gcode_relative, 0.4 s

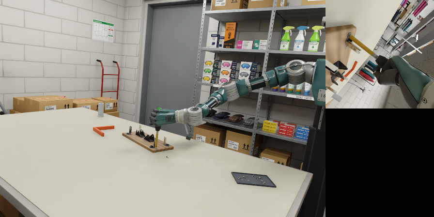R 539 -695 147, -18 -98 -11, 98 -17 -11, 0, tips 35 64 103, 20 38 67, 5 36 67, -9 33 63, -22 31 60. Base. Camera 1483 64 420, -79 -58 -18, -60 79 9

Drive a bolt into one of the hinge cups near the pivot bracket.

G91 G1 X1.0 Y0.6 Z2.9
M100 (index) -0.8 0.9 0.0
